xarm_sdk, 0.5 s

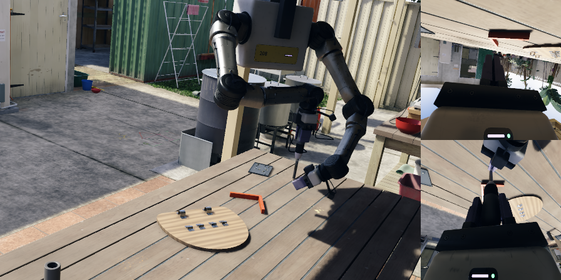R 369 3 306, -1 1 -100, 98 -20 -1, 31. L 381 15 113, -56 -52 -65, 68 -73 0, 2. Base. Camera 1803 -1072 801, -86 41 -30, 39 91 13
right.set_servo_cartesian([369.1, 2.8, 306.0, -179.7, -0.2, 78.7])
right.set_gripper_position(282)
left.set_servo_cartesian([381.3, 15.1, 112.6, -179.7, 49.4, 43.3])
left.set_gripper_position(17)
base.move(0.0, 0.0, 0.0)

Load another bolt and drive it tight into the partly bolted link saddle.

right.set_servo_cartesian([368.7, 2.4, 303.8, -179.7, -0.2, 78.6])
right.set_gripper_position(0)
left.set_servo_cartesian([381.5, 15.1, 112.7, -179.8, 49.4, 43.3])
left.set_gripper_position(29)
base.move(0.1, -0.2, 0.0)
